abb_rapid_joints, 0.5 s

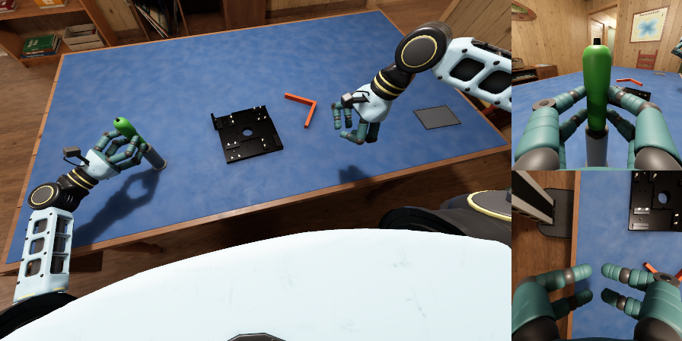R joints 41 88 -43 123 101 -82 28, 367 -303 951, -3 26 -97, 99 11 0, 9, tips 19 -13 109, 19 13 109, -19 13 109, -19 -13 109. L joints -10 30 9 96 121 -56 0, 498 244 917, 63 -78 -1, -78 -63 0, 23, tips 19 20 130, 19 -19 131, -19 -19 131, -19 20 131. Torso joints 690. Base. Camera 113 -15 1369, 43 -10 -90, -22 -97 0
T_ROB_R: MoveAbsJ [41.2,88.1,-43.2,123.5,100.9,-81.7,27.6], vmax, fine, tool0;
T_ROB_R: g_MoveTo 9.2;
T_ROB_R: Set_thumb [18.6,-12.6,108.7];
T_ROB_R: Set_index [18.6,12.9,109.0];
T_ROB_R: Set_middle [-18.6,12.9,109.1];
T_ROB_R: Set_ring [-18.6,-12.9,109.0];
T_ROB_L: MoveAbsJ [-10.0,30.3,8.9,96.3,121.0,-55.6,-0.2], vmax, fine, tool0;
T_ROB_L: g_MoveTo 22.9;
T_ROB_L: Set_thumb [18.5,19.7,129.9];
T_ROB_L: Set_index [18.6,-19.4,130.7];
T_ROB_L: Set_middle [-18.6,-19.1,130.8];
T_ROB_L: Set_ring [-18.6,19.9,130.9];
Set_torso [690.2];
Set_base [0.0,0.0,0.0];

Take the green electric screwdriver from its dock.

T_ROB_R: MoveAbsJ [41.2,88.2,-43.2,123.5,100.9,-81.7,27.6], vmax, fine, tool0;
T_ROB_R: g_MoveTo 9.1;
T_ROB_R: Set_thumb [18.6,-12.3,108.7];
T_ROB_R: Set_index [18.6,12.3,109.0];
T_ROB_R: Set_middle [-18.6,13.4,109.1];
T_ROB_R: Set_ring [-18.6,-13.1,108.6];
T_ROB_L: MoveAbsJ [-10.3,30.5,9.2,96.8,121.1,-55.6,0.2], vmax, fine, tool0;
T_ROB_L: g_MoveTo 7.2;
T_ROB_L: Set_thumb [18.5,-7.2,116.4];
T_ROB_L: Set_index [18.6,21.5,104.7];
T_ROB_L: Set_middle [-18.6,22.5,104.0];
T_ROB_L: Set_ring [-18.6,-21.8,104.5];
Set_base [0.1,0.0,0.0];
